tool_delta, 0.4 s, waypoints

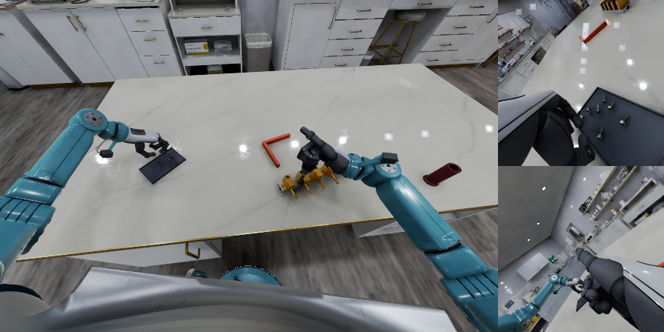R 117 339 250, -91 -4 -41, -41 -2 91, 0, tips 65 95 79, 22 31 68, 5 29 65. L -357 511 411, -1 100 0, -82 -1 -57, 4, tips 17 -33 106, 18 -61 108, 7 -43 75. Base. Camera 533, 0 82 57, 100 0 0

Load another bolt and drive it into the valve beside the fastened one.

R492500501500500501500t499500500i500504493m500506491 L497486500501500449499i499500500m500500500 B500500500
